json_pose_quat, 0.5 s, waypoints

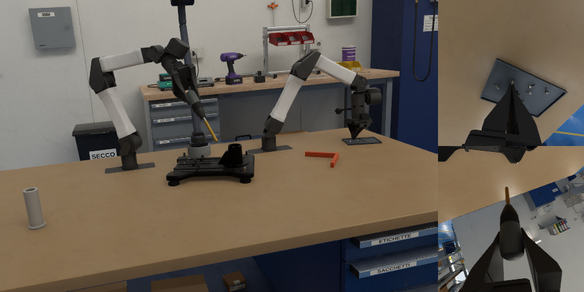R 285 -56 1043, 82 29 -49, -20 95 23, 37. L 104 685 780, 9 1 -100, -2 100 1, 1. Camera 1686 -300 1251, -94 22 -26, 24 97 -6
{"right": {"position": [0.285, -0.056, 1.043], "rotation": [0.481, -0.033, 0.863, 0.150], "gripper": 0.037}, "left": {"position": [0.104, 0.685, 0.780], "rotation": [0.044, -0.012, 0.999, 0.004], "gripper": 0.001}}

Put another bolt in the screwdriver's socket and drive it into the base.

{"right": {"position": [0.285, -0.056, 1.044], "gripper": 0.028}, "left": {"position": [0.257, 0.620, 0.795], "rotation": [0.113, -0.118, 0.986, -0.043], "gripper": 0.000}}
